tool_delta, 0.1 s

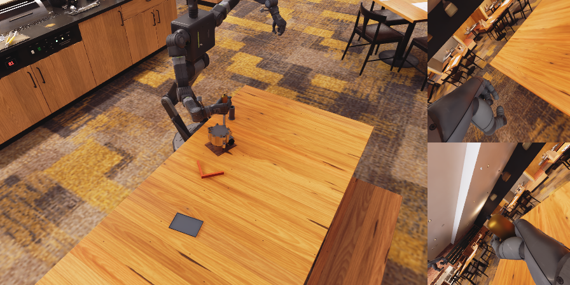R 74 1082 1568, 55 -8 83, 83 -9 -55, 0, tips 35 64 102, 20 37 68, 6 37 68, -10 33 63, -21 32 60. L 434 985 2200, 0 100 0, -59 0 80, 7, tips 18 -31 106, 18 -63 108, 6 -44 74, -10 -40 66, -21 -39 60. Base. Camera 1383, -1 67 74, 100 2 0

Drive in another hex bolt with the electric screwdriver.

R495499499500501501500t499502499i501507490m500508489r499511492l500509488 L500500500500500500499t500500499i500501500m500500500r500500500l500500500 B500500500
